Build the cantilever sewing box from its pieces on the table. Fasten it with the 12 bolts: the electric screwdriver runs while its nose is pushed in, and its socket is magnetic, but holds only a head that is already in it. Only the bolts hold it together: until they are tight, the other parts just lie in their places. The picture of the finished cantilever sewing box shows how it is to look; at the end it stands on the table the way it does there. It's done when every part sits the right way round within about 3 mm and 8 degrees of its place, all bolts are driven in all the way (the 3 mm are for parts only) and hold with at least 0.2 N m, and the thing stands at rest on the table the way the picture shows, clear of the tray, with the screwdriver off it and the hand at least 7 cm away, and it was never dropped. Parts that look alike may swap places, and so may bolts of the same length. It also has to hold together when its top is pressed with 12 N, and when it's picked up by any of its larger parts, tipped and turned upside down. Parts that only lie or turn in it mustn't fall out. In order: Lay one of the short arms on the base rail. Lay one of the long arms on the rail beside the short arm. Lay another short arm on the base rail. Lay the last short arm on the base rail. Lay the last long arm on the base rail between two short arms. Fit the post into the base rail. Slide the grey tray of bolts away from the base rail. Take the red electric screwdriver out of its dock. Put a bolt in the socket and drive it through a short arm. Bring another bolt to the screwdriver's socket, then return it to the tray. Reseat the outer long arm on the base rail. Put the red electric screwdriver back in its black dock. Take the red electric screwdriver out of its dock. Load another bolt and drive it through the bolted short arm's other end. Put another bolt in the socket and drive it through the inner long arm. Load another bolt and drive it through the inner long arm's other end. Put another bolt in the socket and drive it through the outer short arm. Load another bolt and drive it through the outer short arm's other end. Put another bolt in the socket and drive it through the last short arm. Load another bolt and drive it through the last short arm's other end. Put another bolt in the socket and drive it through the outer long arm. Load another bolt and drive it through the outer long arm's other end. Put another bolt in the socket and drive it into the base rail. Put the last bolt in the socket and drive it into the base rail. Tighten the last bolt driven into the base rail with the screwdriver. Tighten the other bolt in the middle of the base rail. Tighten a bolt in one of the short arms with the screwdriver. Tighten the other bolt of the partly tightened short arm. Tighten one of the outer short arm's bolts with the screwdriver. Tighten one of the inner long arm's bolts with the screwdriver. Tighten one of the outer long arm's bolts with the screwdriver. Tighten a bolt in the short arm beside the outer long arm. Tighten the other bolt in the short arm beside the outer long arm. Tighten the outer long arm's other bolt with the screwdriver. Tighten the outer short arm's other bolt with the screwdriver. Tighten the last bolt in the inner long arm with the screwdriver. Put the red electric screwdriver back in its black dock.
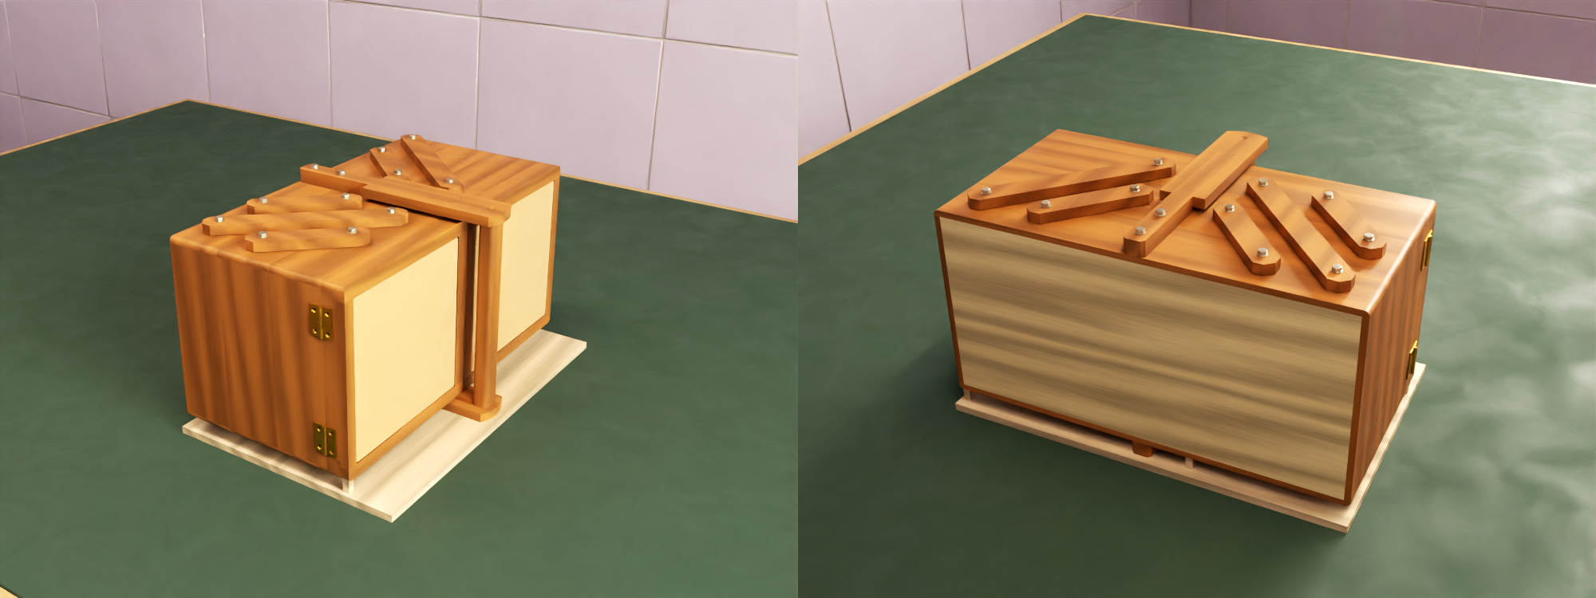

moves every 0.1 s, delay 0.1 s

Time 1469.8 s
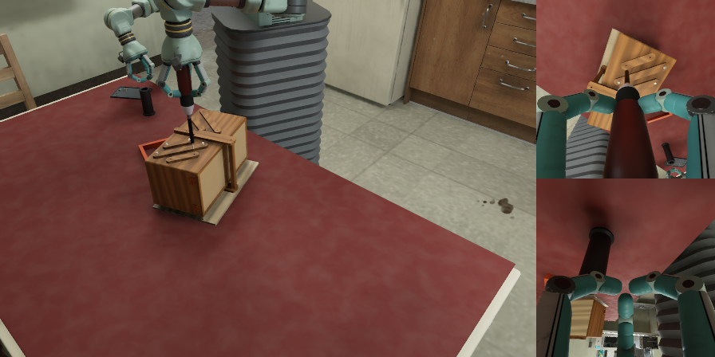C538 R383681643539587470583481552010t500486633i512506632m489506632e389628724 L448623492500600500415500448026t500523632i518491632m482492632e511573524

R485509536501480519500 L501499502
R485510536501480519500 L501498502
R485510536502480519500e502492520
R485510536502480519500
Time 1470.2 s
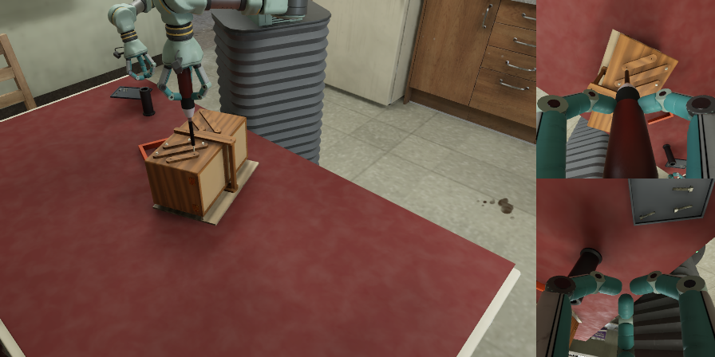C538 R378685653526594478573496569012t500486633i512507632m488507632e388624731 L448624492500600499414500448026t500523632i518491632m482492632e512574524

R486509536503480518500
R486509536503480518500
R485509536504479517500
R485508535504479517500
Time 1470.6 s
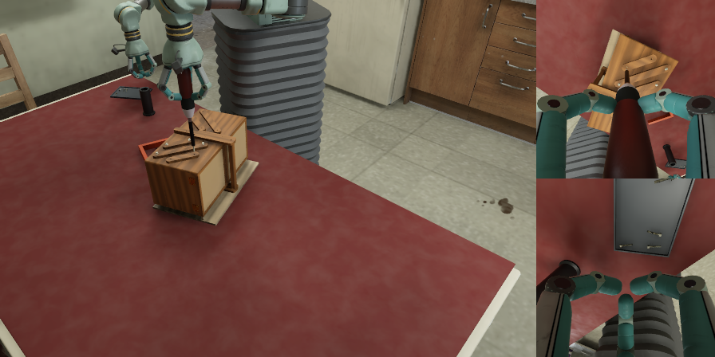C538 R373688664511598485557506582012t500486633i512507632m488507632e389622738 L448624492500600499414500448026t500523632i518491632m482492632e512574524

R487508532504481515500
R489506527503485513500
R494504519502490508500
hold
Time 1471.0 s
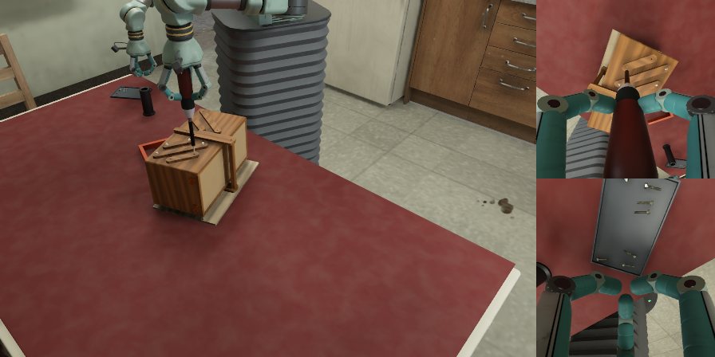C538 R369691673499599490539510592012t500486633i512507632m488507632e391619745 L448624492500600499414500448026t500523632i518491632m482492632e512574524

hold
hold
hold
hold
hold
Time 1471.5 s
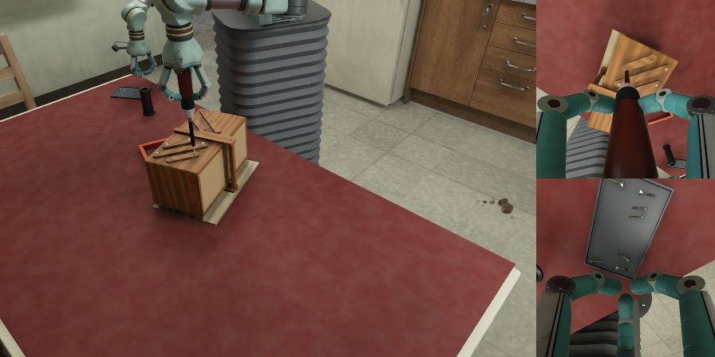C538 R368691675497599491536510593012t500486633i512507632m488507632e391619747 L448624492500600499414500448026t500523632i518491632m482492632e512574524

hold
hold
hold
hold
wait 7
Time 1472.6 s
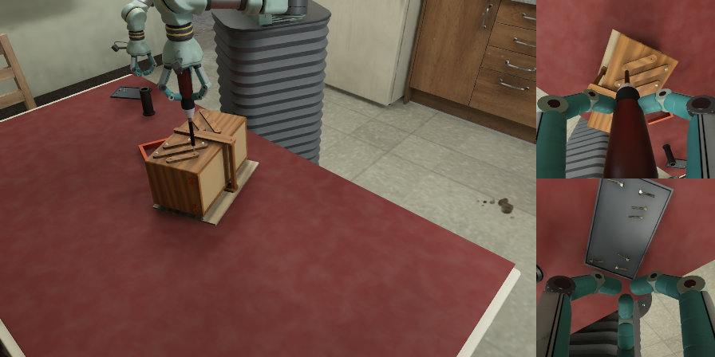C538 R368691675497599491536510593012t500486633i512507632m488507632e391619747 L448624492500600499414500448026t500523632i518491632m482492632e512574524

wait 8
L501497501
L501498499
L501499498
L500500498
L500500499
L500500501
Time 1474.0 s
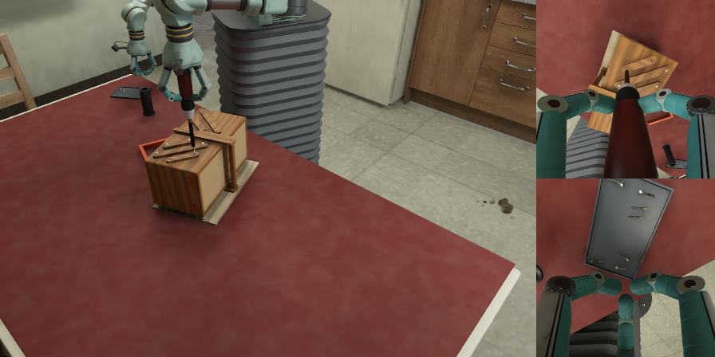C538 R368691675497599491536510593012t500486633i512507632m488507632e391619747 L448625491500600499414500448026t500523632i518491632m482492632e511574524

hold
L501499502
L501499502
L501500501
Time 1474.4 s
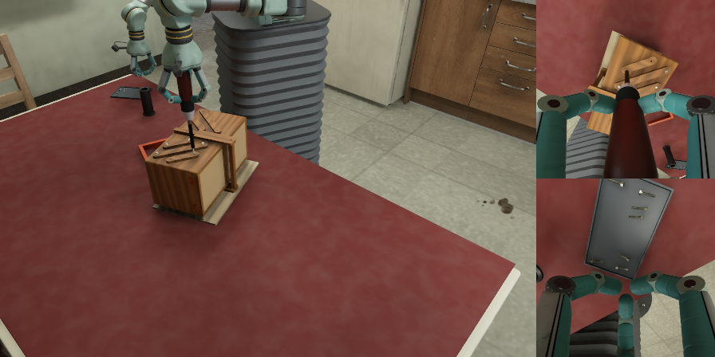C538 R368691675497599491536510593012t500486633i512507632m488507632e391619747 L448625491500600499414500448026t500523632i518491632m482492632e511574524

L501500502
L501500502
L501500502
L501500502
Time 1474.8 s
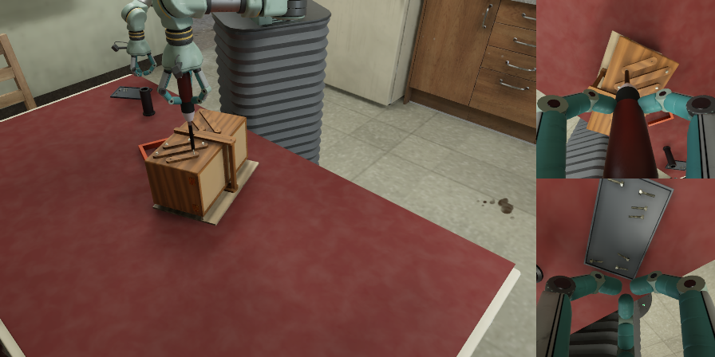C538 R368691675497599491536510593012t500486633i512507632m488507632e391619747 L448626491500600499414500448026t500523632i518491632m482492632e511575524

L501500501
hold
L501500502
L501500502
